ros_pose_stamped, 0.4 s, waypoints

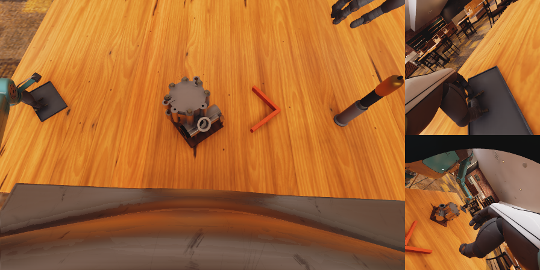R 535 -299 309, 15 40 -90, -22 90 37, 48, tips 15 16 124, 21 78 125, 4 79 125. L 476 614 2, 9 -5 -99, -46 -89 0, 5, tips 18 -33 106, 18 -62 108, 6 -43 74. Base. Head 3 66. Camera 121 2 594, 40 2 -92, 4 -100 0
right_pose: {position: {x: 0.5347, y: -0.2987, z: 0.3090}, orientation: {x: -0.094, y: 0.971, z: 0.198, w: 0.094}}
right_gripper: {position: 0.0478}
right_thumb: {thumb_x: 0.0150, thumb_y: 0.0158, thumb_z: 0.1241}
right_index: {index_x: 0.0210, index_y: 0.0783, index_z: 0.1250}
right_middle: {middle_x: 0.0042, middle_y: 0.0788, middle_z: 0.1253}
left_pose: {position: {x: 0.4757, y: 0.6144, z: 0.0019}, orientation: {x: 0.970, y: -0.239, z: 0.050, w: 0.012}}
left_gripper: {position: 0.0049}
left_thumb: {thumb_x: 0.0182, thumb_y: -0.0327, thumb_z: 0.1058}
left_index: {index_x: 0.0181, index_y: -0.0619, index_z: 0.1079}
left_middle: {middle_x: 0.0062, middle_y: -0.0433, middle_z: 0.0739}
base: {forward: 0.0000, left: 0.0000, turn_left: 0.000}
head: {pan: 0.044, tilt: 1.159}

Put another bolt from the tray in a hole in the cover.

right_pose: {position: {x: 0.5352, y: -0.2983, z: 0.3093}, orientation: {x: -0.094, y: 0.971, z: 0.198, w: 0.093}}
right_gripper: {position: 0.0482}
right_thumb: {thumb_x: 0.0150, thumb_y: 0.0155, thumb_z: 0.1241}
right_index: {index_x: 0.0211, index_y: 0.0785, index_z: 0.1250}
right_middle: {middle_x: 0.0043, middle_y: 0.0790, middle_z: 0.1253}
left_pose: {position: {x: 0.4737, y: 0.6135, z: -0.0010}, orientation: {x: 0.969, y: -0.243, z: 0.046, w: 0.012}}
left_gripper: {position: 0.0000}
left_thumb: {thumb_x: 0.0172, thumb_y: -0.0366, thumb_z: 0.1069}
left_index: {index_x: 0.0181, index_y: -0.0569, index_z: 0.1079}
base: {forward: 0.0000, left: -0.0004, turn_left: 0.000}
